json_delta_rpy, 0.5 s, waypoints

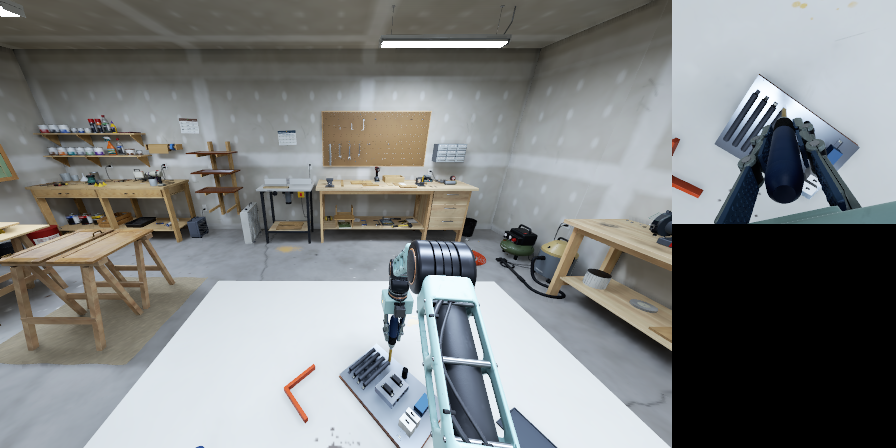R 626 -73 166, 0 0 -100, 0 -100 0, 29. Base. Camera 13 135 851, 93 0 -37, 0 -100 0

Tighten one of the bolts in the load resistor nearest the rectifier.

{"arm": {"position": {"x": -1.1, "y": 0.2, "z": -10.0}, "rotation": {"roll": 0.1, "pitch": -0.1, "yaw": 0.0}, "grip": 0.11}, "base": {"forward": 0.0, "left": -0.1, "turn_left": 0.0}}
